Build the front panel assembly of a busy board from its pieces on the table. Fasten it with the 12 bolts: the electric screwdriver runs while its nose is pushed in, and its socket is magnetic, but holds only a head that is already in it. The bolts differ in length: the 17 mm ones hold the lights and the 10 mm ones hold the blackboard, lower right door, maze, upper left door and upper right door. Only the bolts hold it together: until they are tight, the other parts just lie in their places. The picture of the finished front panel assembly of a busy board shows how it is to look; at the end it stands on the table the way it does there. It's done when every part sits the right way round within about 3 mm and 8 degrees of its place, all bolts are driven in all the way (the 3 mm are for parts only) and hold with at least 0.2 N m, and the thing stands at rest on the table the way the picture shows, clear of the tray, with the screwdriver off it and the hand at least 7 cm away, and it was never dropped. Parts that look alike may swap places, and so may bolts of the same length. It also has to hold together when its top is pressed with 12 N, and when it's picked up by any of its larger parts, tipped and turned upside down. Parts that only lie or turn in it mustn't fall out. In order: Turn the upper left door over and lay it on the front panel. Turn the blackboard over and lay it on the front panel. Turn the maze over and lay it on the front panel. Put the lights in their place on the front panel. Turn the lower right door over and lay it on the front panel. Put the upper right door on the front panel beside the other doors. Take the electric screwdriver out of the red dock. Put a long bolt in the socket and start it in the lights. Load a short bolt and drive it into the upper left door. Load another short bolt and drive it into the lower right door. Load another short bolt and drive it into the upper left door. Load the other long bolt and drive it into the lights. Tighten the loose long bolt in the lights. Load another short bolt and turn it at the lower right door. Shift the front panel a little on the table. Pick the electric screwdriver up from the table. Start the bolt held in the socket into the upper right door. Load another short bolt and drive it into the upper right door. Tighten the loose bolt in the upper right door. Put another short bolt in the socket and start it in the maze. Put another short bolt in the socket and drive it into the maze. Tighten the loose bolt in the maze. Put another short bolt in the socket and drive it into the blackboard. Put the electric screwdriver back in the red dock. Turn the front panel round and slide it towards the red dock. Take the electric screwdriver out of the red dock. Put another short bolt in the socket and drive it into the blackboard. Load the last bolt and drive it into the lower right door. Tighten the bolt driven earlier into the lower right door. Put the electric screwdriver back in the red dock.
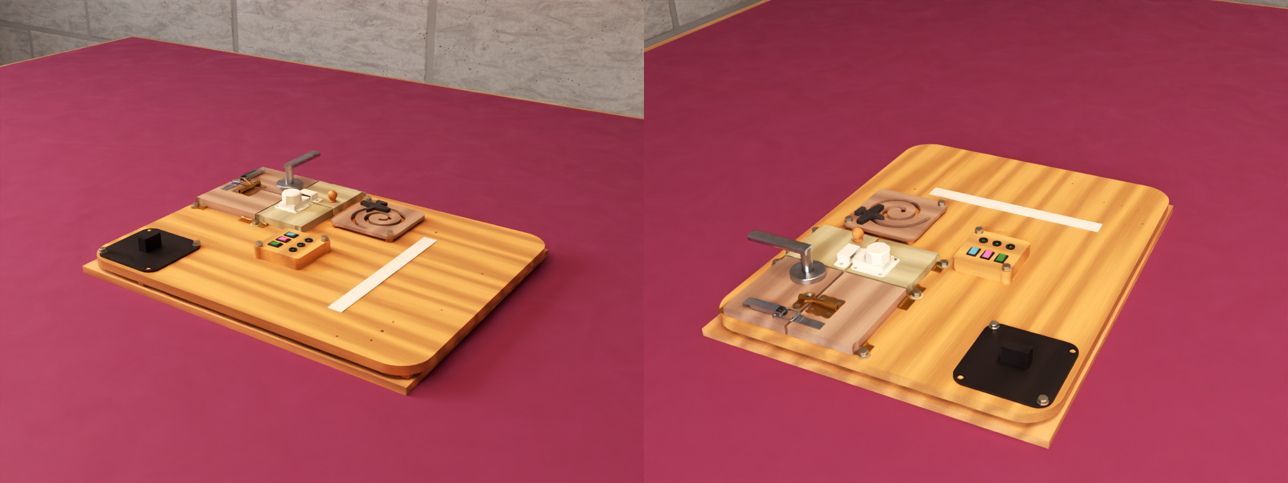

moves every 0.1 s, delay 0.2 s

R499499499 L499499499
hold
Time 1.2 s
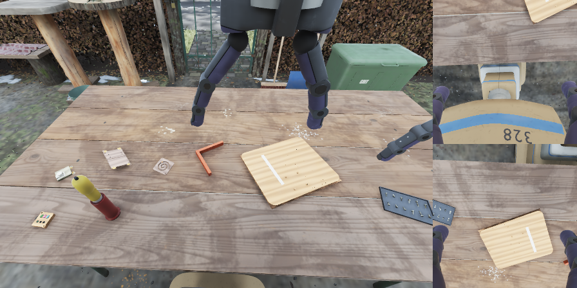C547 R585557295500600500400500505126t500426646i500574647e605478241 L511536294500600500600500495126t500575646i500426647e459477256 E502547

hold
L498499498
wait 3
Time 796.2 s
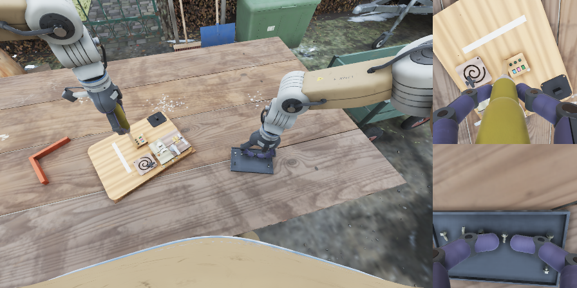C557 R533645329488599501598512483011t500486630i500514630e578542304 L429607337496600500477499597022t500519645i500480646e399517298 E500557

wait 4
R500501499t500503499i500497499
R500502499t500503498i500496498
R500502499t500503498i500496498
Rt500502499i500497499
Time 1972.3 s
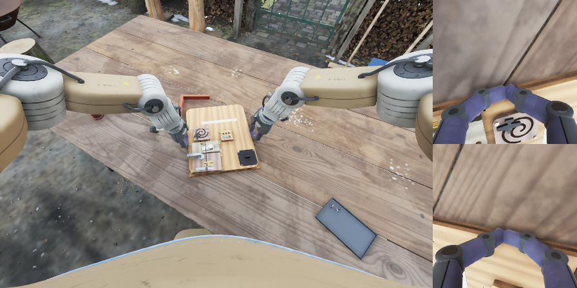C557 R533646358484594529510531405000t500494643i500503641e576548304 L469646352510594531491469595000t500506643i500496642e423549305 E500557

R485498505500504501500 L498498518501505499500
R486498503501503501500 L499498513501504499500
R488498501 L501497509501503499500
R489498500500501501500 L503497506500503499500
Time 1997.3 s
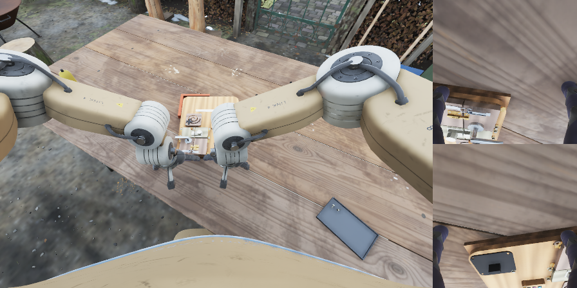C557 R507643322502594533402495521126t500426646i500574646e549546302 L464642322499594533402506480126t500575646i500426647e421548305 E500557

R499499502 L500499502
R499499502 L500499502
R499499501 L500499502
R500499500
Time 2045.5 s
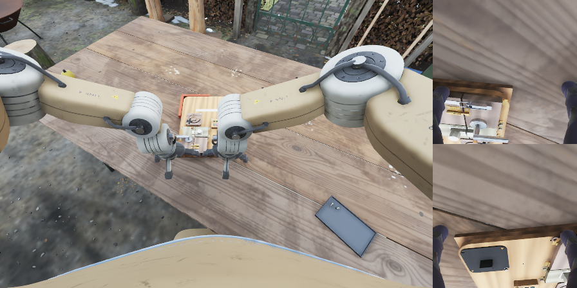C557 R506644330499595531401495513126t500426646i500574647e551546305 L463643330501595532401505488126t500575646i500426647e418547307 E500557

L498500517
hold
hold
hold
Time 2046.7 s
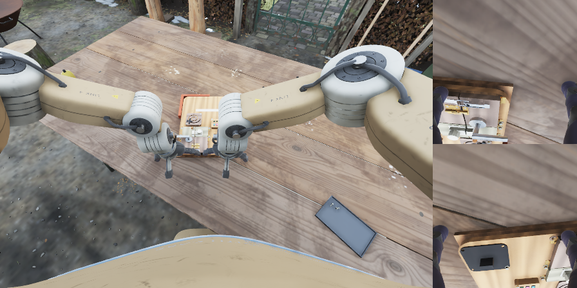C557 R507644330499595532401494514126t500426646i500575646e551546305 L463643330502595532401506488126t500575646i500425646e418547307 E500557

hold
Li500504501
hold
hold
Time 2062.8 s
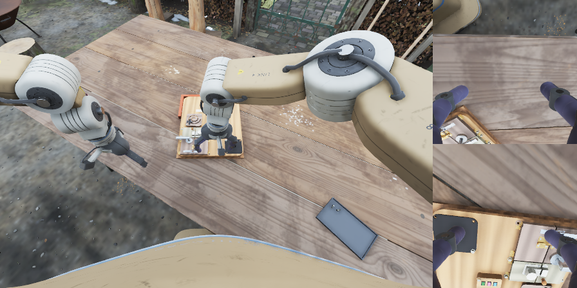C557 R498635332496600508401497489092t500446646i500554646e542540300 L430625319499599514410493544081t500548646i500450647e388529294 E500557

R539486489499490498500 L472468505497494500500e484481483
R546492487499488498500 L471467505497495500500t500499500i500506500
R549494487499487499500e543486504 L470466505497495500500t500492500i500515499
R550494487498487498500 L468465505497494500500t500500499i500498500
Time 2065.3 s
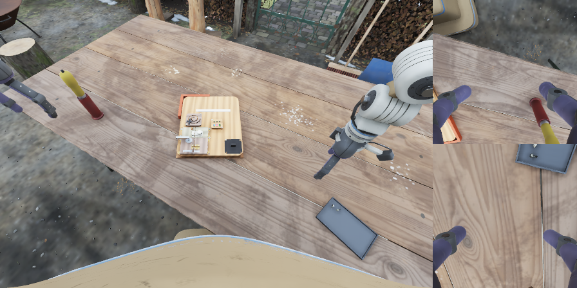C557 R579621310500600500435500424090t500447646i500553647e617523284 L388581327499600500402499520079t500548646i500453647e378503275 E500557

B516537473
B520545466
B523551462
B525556459
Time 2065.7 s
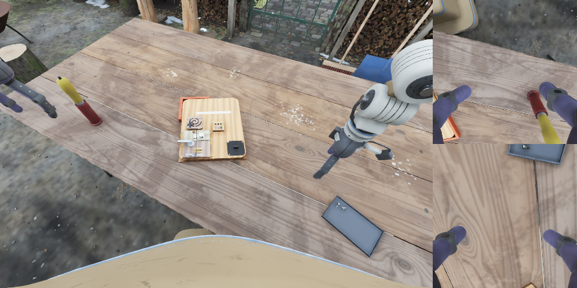C557 R578621311500600500435500424090t500447646i500553647e616523285 L387581328499600500402499520079t500548646i500453647e376503276 E500557

B525557458
B524554460
B521547465
B518540471
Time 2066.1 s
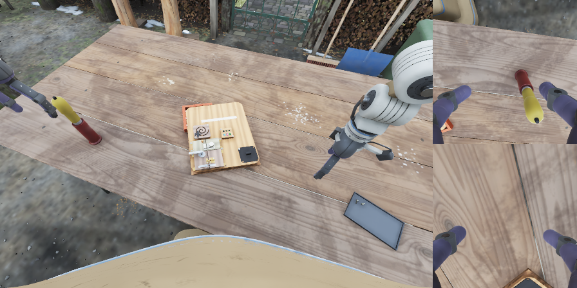C557 R579621311500600500435500424090t500447646i500553647e615523284 L388581328499600500402499520079t500548646i500453647e375503279 E500557

B512529479
B507517487
hold
hold
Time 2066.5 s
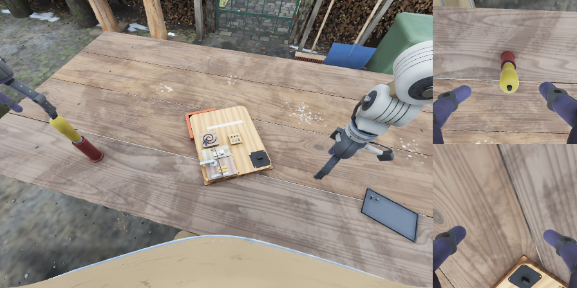C557 R579621310500600500435500424090t500447646i500553647e619523283 L388582327500600500402500520079t500548646i500453647e379502274 E500557

hold
L499500499
hold
hold
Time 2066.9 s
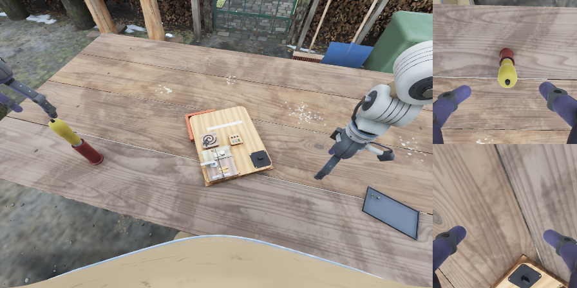C557 R579621310500600500435500424090t500447646i500553647e617523284 L388581327499600500402499520079t500548646i500453647e377502275 E500557

hold
hold
hold
hold
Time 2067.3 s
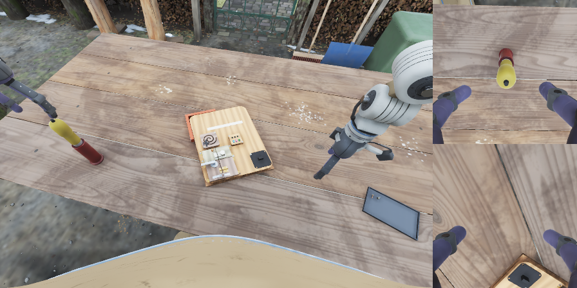C557 R579621310500600500435500424090t500447646i500553647e617523284 L388581327499600500402500520079t500548646i500453647e378503275 E500557

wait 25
Lt500498500i500501500
L501500499t500496500i500505500
L501503501t500491499i500513499
L500508503t500482498i500526497
L500513505t500470494i500541489
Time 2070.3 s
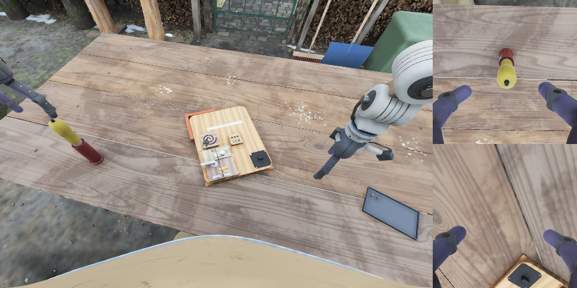C557 R579621310500600500435500424090t500447646i500553647e617523284 L388581327499600500402499520078t500547646i500453647e378503275 E500557

L500519505t500471493i500537488
L500524504t500504502i500491503
L500529502t500518505i500474508
L500532500t500516505i500476508
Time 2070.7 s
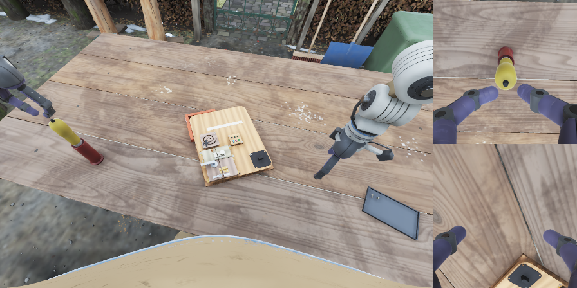C557 R579621310500600500435500424090t500447646i500553647e617523284 L388588330499600499402500520010t500517641i500491639e378506278 E500557

L500531499t500507501i500487502
L501530498
L501523498t500502500i500497500
L501514498
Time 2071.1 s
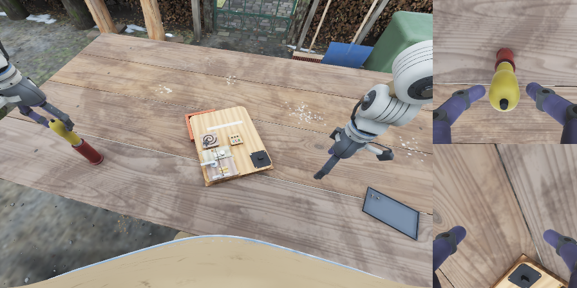C557 R579621310500600500435500424090t500447646i500553647e617523284 L388600331499600499402499520047t500533646i500470647e377513281 E500557

L500507499
hold
hold
L501498498500500499500
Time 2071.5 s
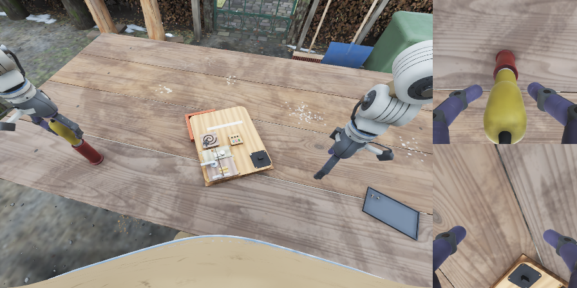C557 R579621310500600500435500424090t500447646i500553647e617523284 L388609330499600500402499520052t500535646i500466647e376517282 E500557

hold
hold
hold
L500499499
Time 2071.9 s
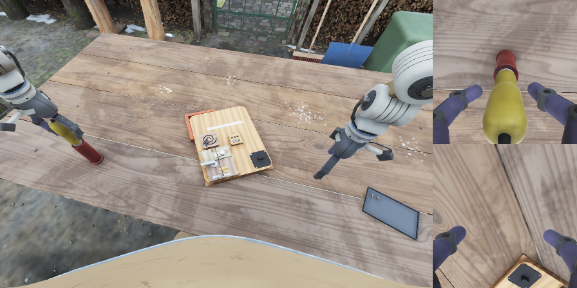C557 R579621310500600500435500424090t500447646i500553647e617523284 L388609330500600500402500520052t500535646i500466647e376517281 E500557

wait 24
L501500499e501505503
L500502499
L499504498500500501500
L500504499e502507504
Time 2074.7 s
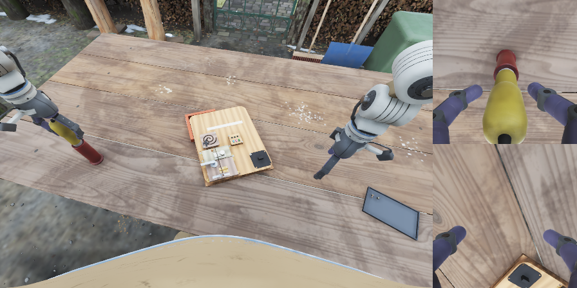C557 R579621310500600500435500424090t500447646i500553647e617523284 L388610330500600499402500520052t500535646i500466647e376518282 E500557

L501504499
L500504498500499500500
L500504498
L500504499
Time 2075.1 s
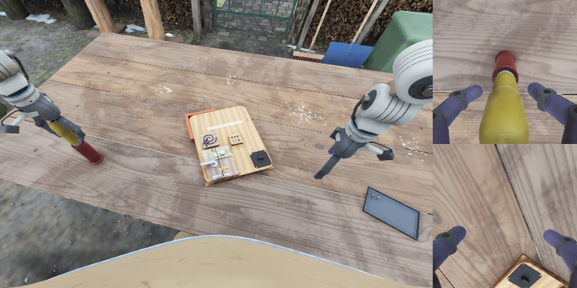C557 R579621310500600500435500424090t500447646i500553647e617523284 L388612330499600499402500520052t500535646i500466647e376520282 E500557

L500503499
L501502499
hold
hold
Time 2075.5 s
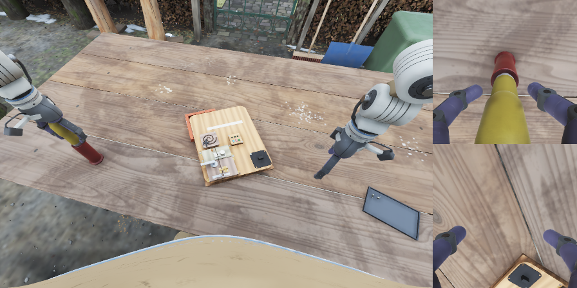C557 R579621310500600500435500424090t500447646i500553647e617523284 L387614330499600499402500519052t500535646i500466647e376521282 E500557

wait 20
L500499499t500498500i500502500
Lt500495499i500508499
L500500498t500489498i500515497
L500500498t500482495i500526492
Lt500485496i500521494
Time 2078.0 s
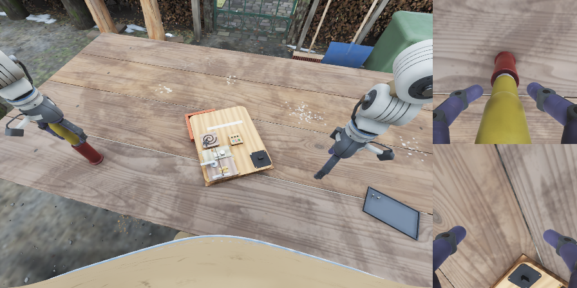C557 R579621310500600500435500424090t500447646i500553647e617523284 L387615330499600499402500519048t500533646i500468647e376522283 E500557

L500500499t500506502i500492503
L500500499t500508503i500488504
Lt500509503i500486504
L500500499t500503501i500494501
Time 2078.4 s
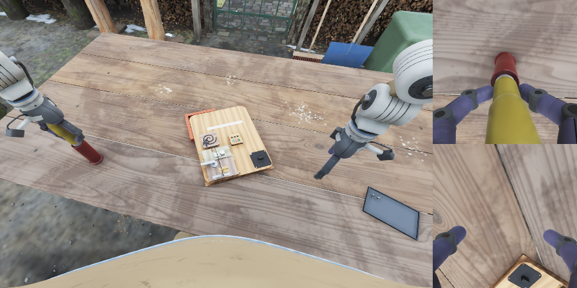C557 R579621310500600500435500424090t500447646i500553647e617523284 L387615330500600499402500519025t500522644i500481644e376522283 E500557

Li500500499
L501500499t500497499i500504499
L501500498t500493498i500510497
L500500498t500489497i500516496
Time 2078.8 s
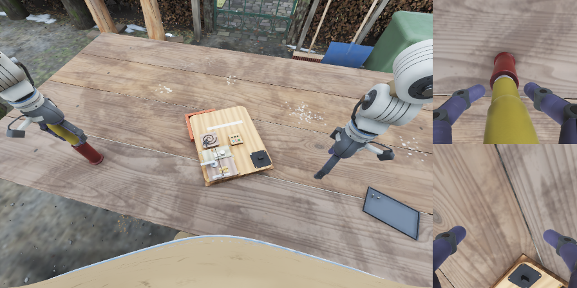C557 R579621310500600500435500424090t500447646i500553647e617523284 L387616330499600499402500519044t500530647i500470647e376522283 E500557

L500500499t500500501i500500501
Lt500504501i500495502
Lt500506501i500492502
Lt500496500i500504500
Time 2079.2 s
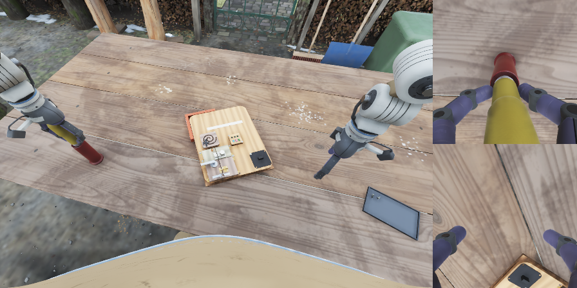C557 R579621310500600500435500424090t500447646i500553647e617523284 L387616330499600499402500519027t500523645i500479645e375523283 E500557

Lt500495500i500505500
hold
Lt500495500i500505500
Li500505500
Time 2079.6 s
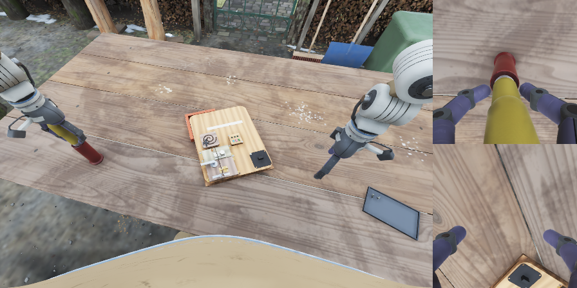C557 R579621310500600500435500424090t500447646i500553647e617523284 L387616330499600499402500519033t500525646i500476647e376523283 E500557

Lt500498499i500503499
Lt500487495i500521492
Lt500475488i500536480
Lt500469484i500543473
L500500498i500542474
Li500542474
hold
hold
Le494541500
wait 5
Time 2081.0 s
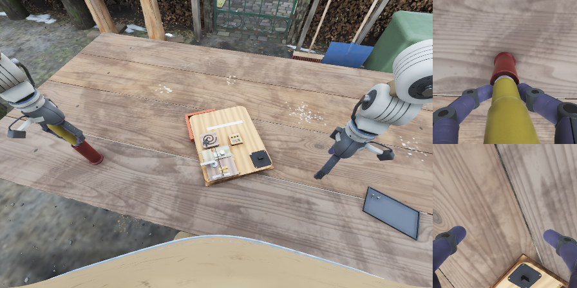C557 R579621310500600500435500424090t500447646i500553647e617523284 L387616330499600499402500519022t500520645i500481646e375523283 E500557

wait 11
Lt500475489i500536481
Lt500490497i500515495
Lt500501500i500499500
Lt500503500i500497500
Lt500504500i500496500
Lt500507500i500492500
hold
Lt500503500i500496500
Lt500504500i500495500
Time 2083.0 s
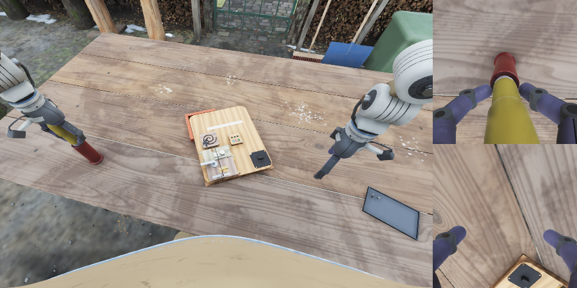C557 R579621310500600500435500424090t500447646i500553647e617523284 L387616330499600499402500519033t500526646i500476646e375523283 E500557

L500499499t500506500i500494500
L500498499
L500497499e501504502
L501496499
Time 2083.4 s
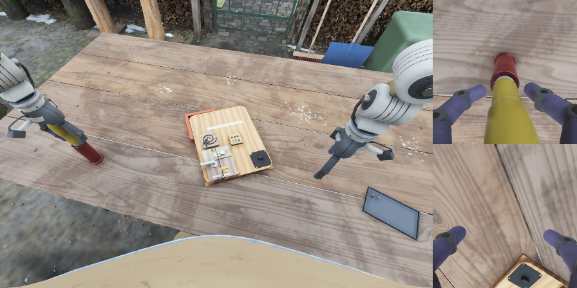C557 R579621310500600500435500424090t500447646i500553647e617523284 L387616330499600499402500519046t500532646i500470647e375523283 E500557

hold
L500497498
L500498498
hold
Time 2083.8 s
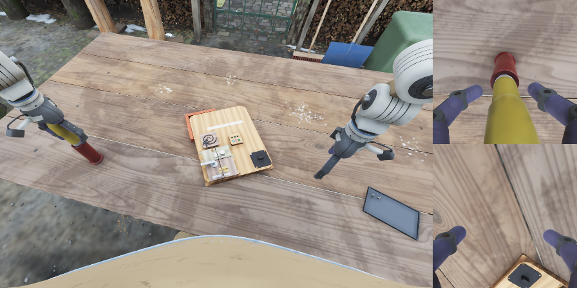C557 R579621310500600500435500424090t500447646i500553647e617523284 L387615330500600499402500519052t500535646i500467646e375523282 E500557

hold
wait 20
L500498499499500499500
L500498499499500498500
L500498499499500497500
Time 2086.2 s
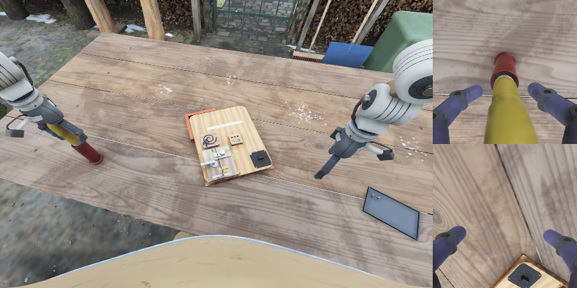C557 R579621310500600500435500424090t500447646i500553647e617523284 L387615330499600499402500519052t500535646i500466646e375523282 E500557

L500498499499500497500
L500498499499501498500
L500498500499500499500
L500498499499500499500
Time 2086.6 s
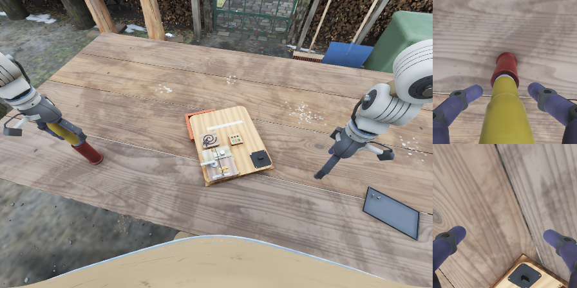C557 R579621310500600500435500424090t500447646i500553647e617523284 L387615330503600497402504519052t500535646i500466646e375523283 E500557

hold
L500498499
hold
hold
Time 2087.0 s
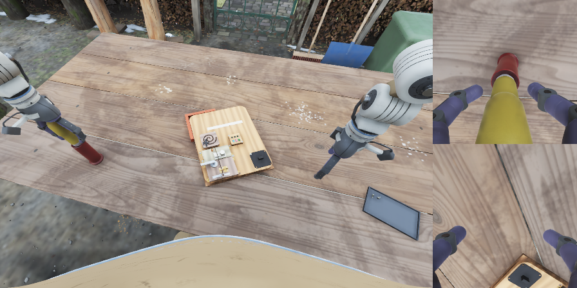C557 R579621310500600500435500424090t500447646i500553647e617523284 L387615330505600496402506519052t500535646i500466646e376523283 E500557

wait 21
Lt500499500i500502500
L501499498t500494500i500509499
L501500498t500488498i500517496
Lt500480495i500529491
Lt500500501i500497501
L500500499i500490503
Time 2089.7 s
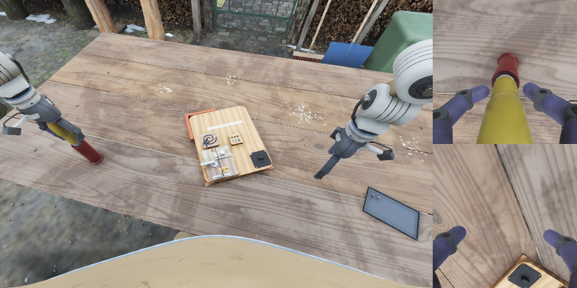C557 R579621310500600500435500424090t500447646i500553647e617523284 L387615330505600496402505519038t500529645i500474645e376523283 E500557

Lt500508502i500488503
L500500499t500503501i500494502
Lt500499500i500501500
L501500498
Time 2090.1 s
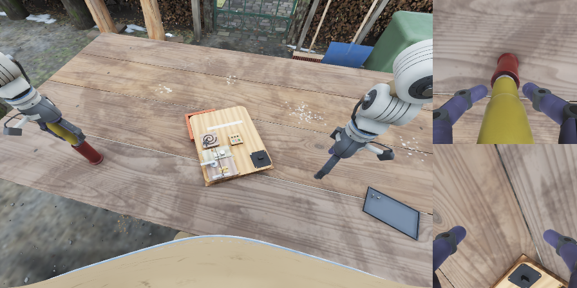C557 R579621310500600500435500424090t500447646i500553647e617523284 L387615330505600496402505519042t500529646i500471647e376524283 E500557

hold
L500500499
L500500499
hold
L501500498t500495500i500505500
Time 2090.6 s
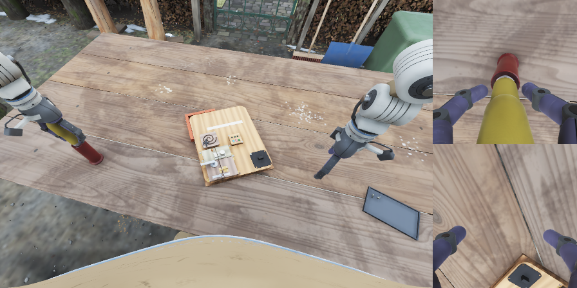C557 R579621310500600500435500424090t500447646i500553647e617523284 L387616330505600496402505519039t500528646i500473647e376524283 E500557

hold
Lt500495500i500505500
Lt500495500i500505500
Lt500495500i500505500
